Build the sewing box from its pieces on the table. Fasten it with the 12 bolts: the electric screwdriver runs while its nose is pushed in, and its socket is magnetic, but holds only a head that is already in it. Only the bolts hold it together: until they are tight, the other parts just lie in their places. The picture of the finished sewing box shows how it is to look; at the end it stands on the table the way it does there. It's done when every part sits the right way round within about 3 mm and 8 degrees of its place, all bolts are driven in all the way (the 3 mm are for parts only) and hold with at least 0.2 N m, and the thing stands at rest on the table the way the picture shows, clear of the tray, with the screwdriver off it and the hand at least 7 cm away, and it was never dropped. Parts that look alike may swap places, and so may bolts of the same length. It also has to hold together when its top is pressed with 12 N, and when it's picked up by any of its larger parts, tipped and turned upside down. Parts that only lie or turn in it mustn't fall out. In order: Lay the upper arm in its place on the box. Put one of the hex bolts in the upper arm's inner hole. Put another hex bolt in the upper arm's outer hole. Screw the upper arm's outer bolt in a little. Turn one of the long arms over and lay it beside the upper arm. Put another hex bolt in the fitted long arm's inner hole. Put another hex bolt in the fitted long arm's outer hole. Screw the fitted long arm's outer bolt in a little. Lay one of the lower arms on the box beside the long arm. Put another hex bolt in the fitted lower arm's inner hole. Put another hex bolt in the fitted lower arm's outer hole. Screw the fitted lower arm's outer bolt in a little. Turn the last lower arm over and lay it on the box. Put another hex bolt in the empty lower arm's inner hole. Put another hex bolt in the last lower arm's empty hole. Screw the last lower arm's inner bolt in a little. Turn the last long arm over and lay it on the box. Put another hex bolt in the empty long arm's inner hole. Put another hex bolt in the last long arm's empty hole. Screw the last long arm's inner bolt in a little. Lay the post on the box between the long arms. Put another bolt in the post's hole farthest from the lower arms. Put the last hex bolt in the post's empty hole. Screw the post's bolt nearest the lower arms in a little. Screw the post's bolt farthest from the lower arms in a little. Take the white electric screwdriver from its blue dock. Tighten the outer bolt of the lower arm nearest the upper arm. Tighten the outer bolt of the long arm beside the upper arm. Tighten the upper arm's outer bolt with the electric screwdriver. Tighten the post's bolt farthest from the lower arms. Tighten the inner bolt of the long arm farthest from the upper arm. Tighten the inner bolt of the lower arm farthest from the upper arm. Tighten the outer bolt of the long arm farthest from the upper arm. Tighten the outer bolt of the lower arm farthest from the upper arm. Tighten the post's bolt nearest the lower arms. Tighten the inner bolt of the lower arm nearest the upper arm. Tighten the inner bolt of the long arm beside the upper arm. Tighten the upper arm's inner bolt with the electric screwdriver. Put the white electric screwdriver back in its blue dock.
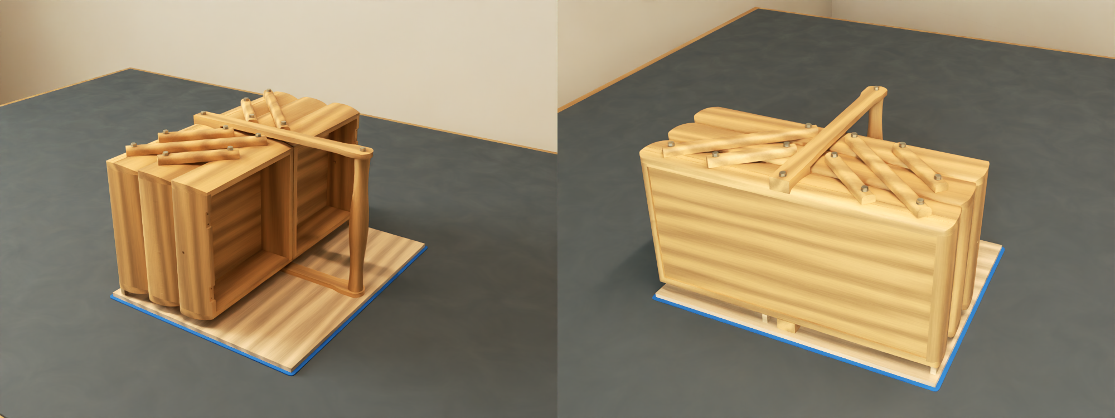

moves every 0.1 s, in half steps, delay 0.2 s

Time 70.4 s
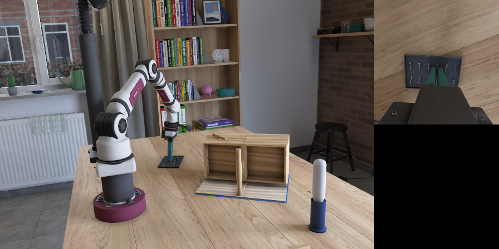C514 R476630611489599503519499598006

R518400491499496481500
R528404478495498476500
R541412467493504471500
R552422458489508468500
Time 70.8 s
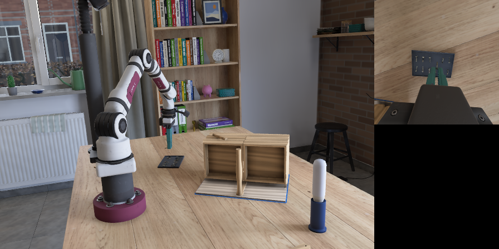C514 R478612611498600505516496599006

R563430454487510466500
R571436451484512465500
R570446449484514465500
R566456449486516465500
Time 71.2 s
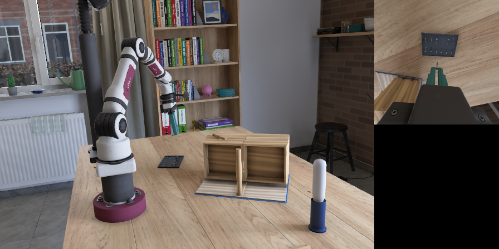C514 R488595603519598499519497598006

R561462448484516465500
R562464450484516465500
R559468449482516466500
R558472450482516466500
